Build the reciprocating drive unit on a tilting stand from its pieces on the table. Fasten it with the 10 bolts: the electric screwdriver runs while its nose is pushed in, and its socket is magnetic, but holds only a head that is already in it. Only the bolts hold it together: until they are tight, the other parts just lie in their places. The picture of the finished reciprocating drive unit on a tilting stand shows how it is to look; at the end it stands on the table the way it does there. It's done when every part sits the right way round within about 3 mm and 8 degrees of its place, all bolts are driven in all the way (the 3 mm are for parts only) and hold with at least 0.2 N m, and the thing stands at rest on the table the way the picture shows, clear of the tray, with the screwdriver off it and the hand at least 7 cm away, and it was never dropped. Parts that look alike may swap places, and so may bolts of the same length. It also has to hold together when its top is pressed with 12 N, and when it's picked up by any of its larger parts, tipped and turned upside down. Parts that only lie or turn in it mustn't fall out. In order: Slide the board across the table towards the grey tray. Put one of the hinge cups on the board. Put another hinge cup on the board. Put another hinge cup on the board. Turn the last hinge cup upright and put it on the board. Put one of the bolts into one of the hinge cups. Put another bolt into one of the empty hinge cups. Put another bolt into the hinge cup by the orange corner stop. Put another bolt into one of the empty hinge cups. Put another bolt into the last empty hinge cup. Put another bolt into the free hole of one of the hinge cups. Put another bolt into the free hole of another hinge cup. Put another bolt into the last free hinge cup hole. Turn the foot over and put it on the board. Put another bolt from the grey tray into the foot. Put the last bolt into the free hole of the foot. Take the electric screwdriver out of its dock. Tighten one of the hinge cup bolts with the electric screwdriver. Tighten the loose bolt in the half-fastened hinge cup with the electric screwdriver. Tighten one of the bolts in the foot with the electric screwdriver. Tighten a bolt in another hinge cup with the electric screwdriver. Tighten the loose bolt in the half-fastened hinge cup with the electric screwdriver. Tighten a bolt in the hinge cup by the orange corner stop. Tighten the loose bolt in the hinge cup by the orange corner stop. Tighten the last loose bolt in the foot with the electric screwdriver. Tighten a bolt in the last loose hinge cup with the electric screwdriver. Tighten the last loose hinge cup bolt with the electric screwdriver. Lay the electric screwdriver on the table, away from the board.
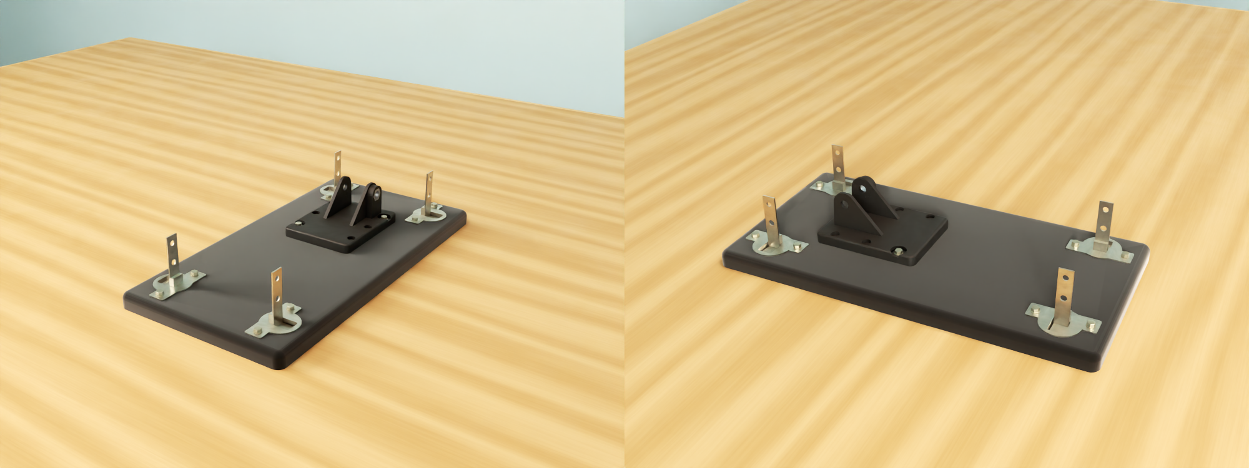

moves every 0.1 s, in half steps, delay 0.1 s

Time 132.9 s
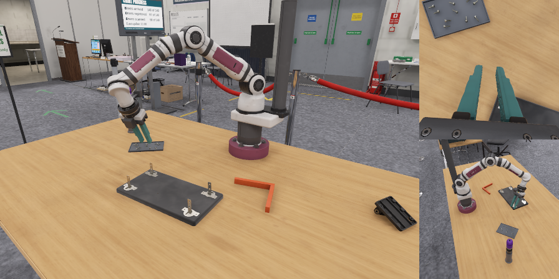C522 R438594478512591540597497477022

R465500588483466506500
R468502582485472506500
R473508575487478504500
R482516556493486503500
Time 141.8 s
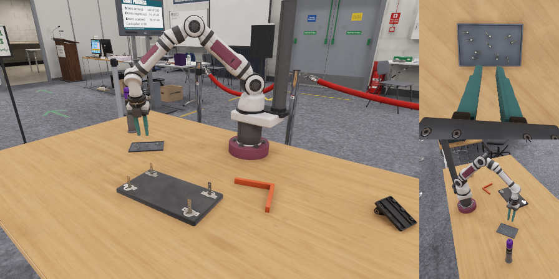C522 R429598505497597525600501506022

R510492516495514503500
R515500522491526505500
R517508525487532506500
R515512522485534506500
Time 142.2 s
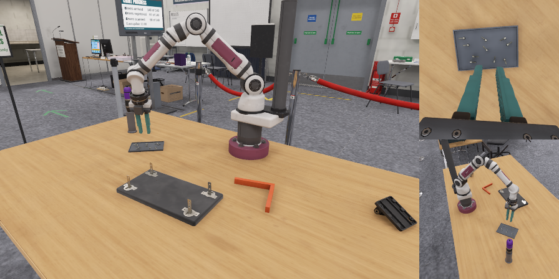C522 R430597508497598522600504496022

R513516520487534506500
R513516520487534506500
R513514520487534506494
R513514520489534504500
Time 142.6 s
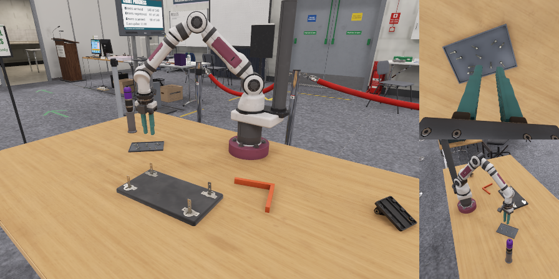C522 R433600513497599512595507470022

R513514520489534504500
R513514520489536504494
R512514518491536505500
R514516518491534505497
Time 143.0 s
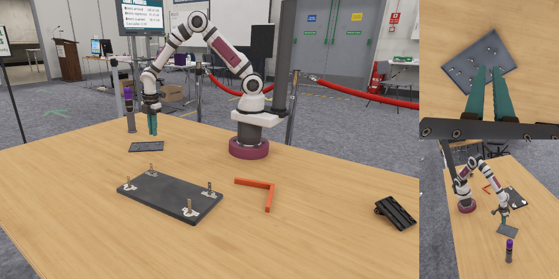C522 R436603518495600504584507446010

R513516520491534505500
R511514520491536505497
R511518520492536503500
R511524520493534503500
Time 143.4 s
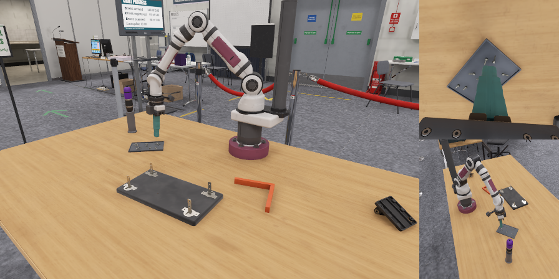C522 R438606522492600499566505425000

R512528518496526501500
R506530511496516497500
R503524505
hold
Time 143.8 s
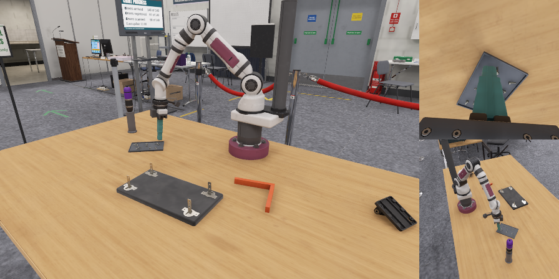C522 R440612526491600497550502414000

hold
hold
hold
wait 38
R498504500
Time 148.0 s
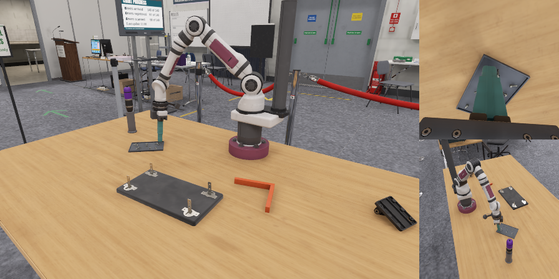C522 R440613526491600497550501413000

R498510500
R498514500
R500512500500500500514
R500508500
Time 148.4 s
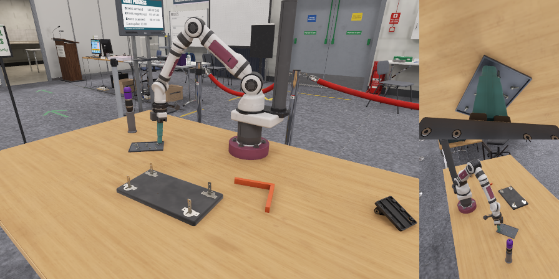C522 R440615526492600497550501413000

hold
hold
hold
R496502499
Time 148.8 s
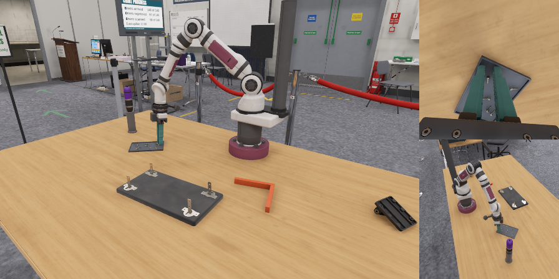C522 R440616526492600496550501413013

R494502497
R491502495
R491502495
R495502495
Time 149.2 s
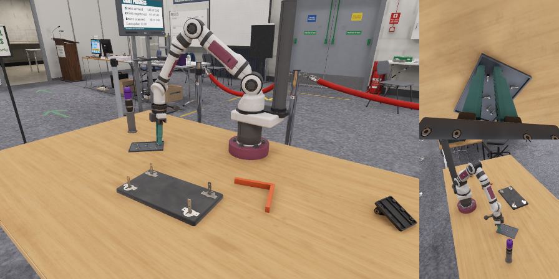C522 R439616525492600497550501413014

hold
hold
hold
hold
hold
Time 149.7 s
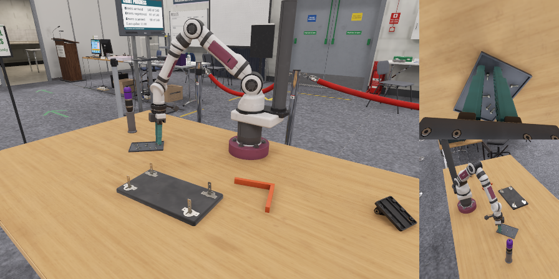C522 R439616525492600497550501413014

hold
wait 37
R500502500500500500486
hold
hold
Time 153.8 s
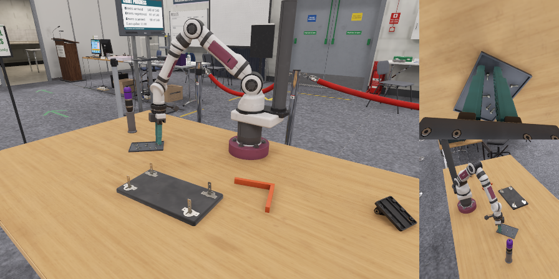C522 R439616525492600497550501413011

hold
hold
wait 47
R500486500
R498464498
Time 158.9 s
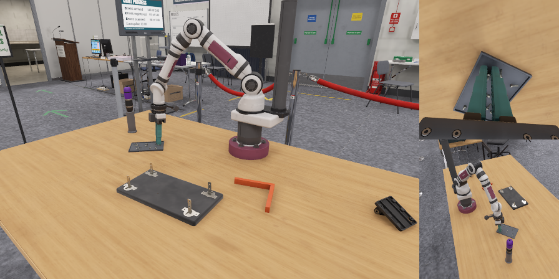C522 R439616525492600497550502413006

R492444489502498500500
R483432477504496499500
R476430460508490497500
R468436441512486498500
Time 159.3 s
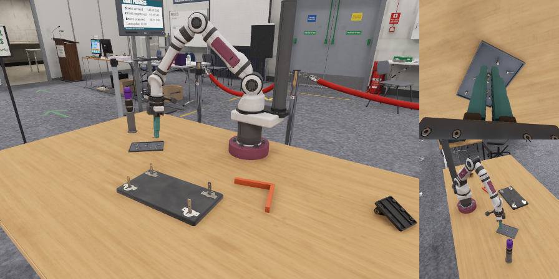C522 R437605522491600499551503414006

R465448424518482499500
R466460416523476497500
R472470417525474498500
R477478420525474498500
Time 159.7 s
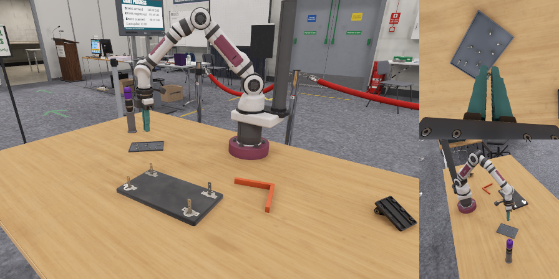C522 R430593507493599511563513423006

R486484419527474498500
R492486418527474496500
R498486417525472498500
R502488417525472498500
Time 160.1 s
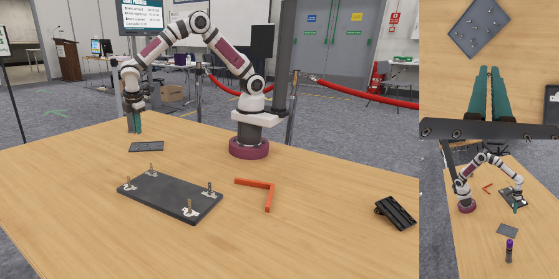C522 R427589489491595530577526441006

R508490418527474496500
R512492417525474496500
R518492418525474498500
R522492418525474498500
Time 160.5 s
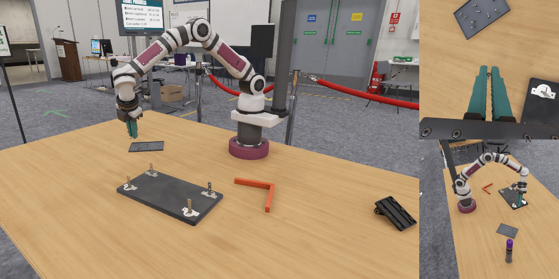C522 R429587471486588546587533464006

R528492419527474496500
R533494424527474496500
R539496427525472496500
R541498427525472496500
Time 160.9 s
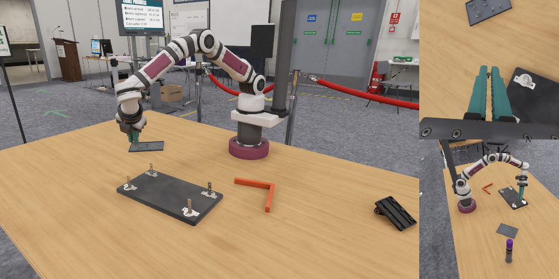C522 R435585454478578559593536488006

R547500430527474498500
R554500435527474498500
R559498440527474496500
R563498445527474496500
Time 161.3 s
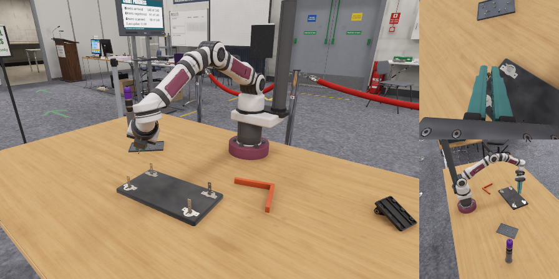C522 R445585438466565568593533515006

R564500451527474496500
R566504451527474496500
R569506458527476496500
R572508462527476496500
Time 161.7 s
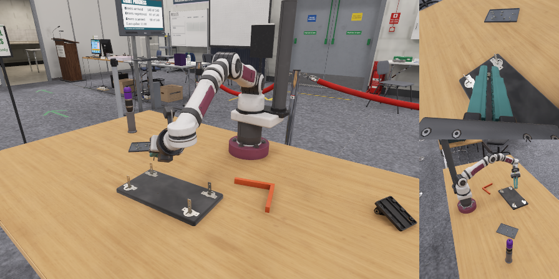C522 R460585427453552571588525539006

R576508467527474496500
R579510471527474496500
R582514478527474496500
R587520483525476496500
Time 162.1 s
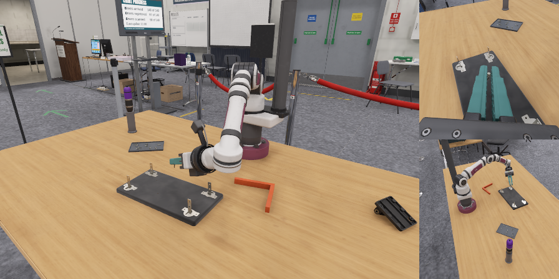C522 R476587420441539570579513560006

R591532489523478497500
R588548493519482497500
R573560499514488498500
R552566502508492497500
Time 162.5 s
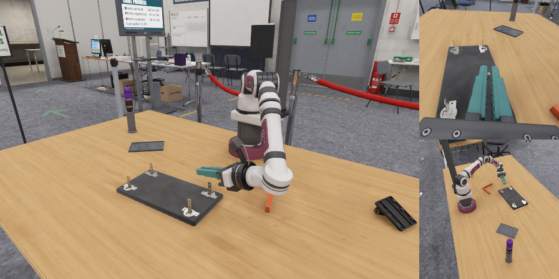C522 R496594417429528565568500574006

R530564502505496497500
R512554502
R504534501
R502514498
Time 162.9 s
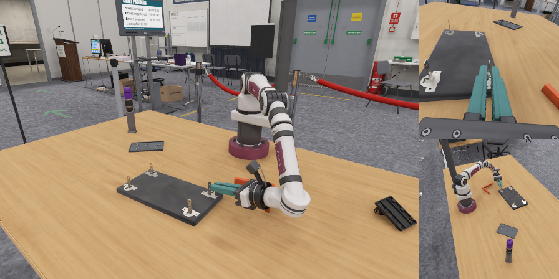C522 R504607417427526563565496576006

hold
hold
R498500500
hold
hold
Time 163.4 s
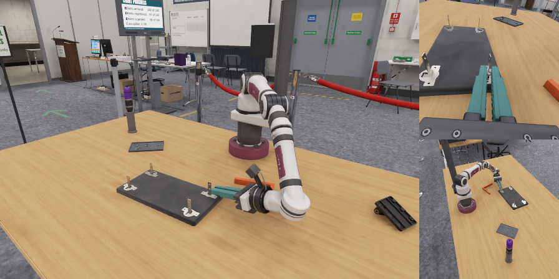C522 R504609417427527563565496576006

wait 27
R500502502
R500504502
hold
R500504500
R500504500
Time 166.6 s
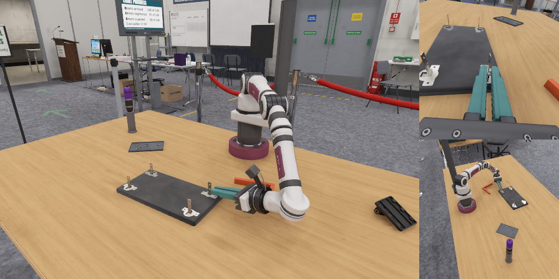C522 R504609417427527563565496576006

R500504500
R500506500
R500506500
hold
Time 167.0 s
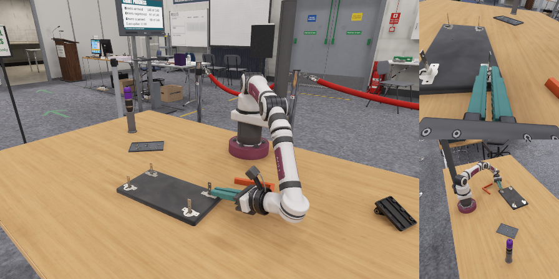C522 R504610417427527563565496576006

hold
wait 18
R500502500
R500504500500500502500
R500506500
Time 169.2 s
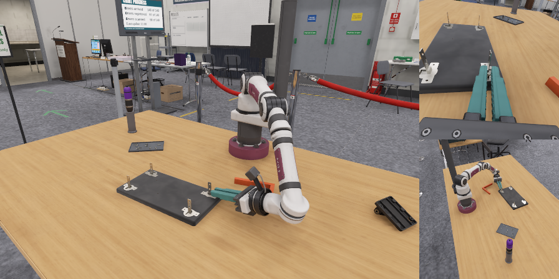C522 R504611417427527563565496576006

R500506500
R500506500
hold
hold
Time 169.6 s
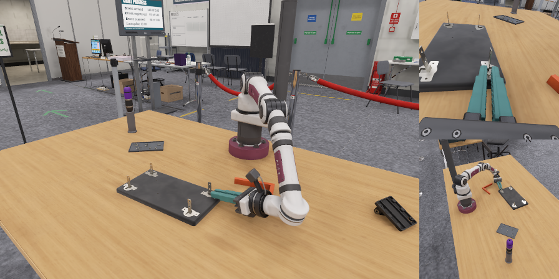C522 R504612417427526563565497576006

hold
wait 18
R500498500
hold
R500498500
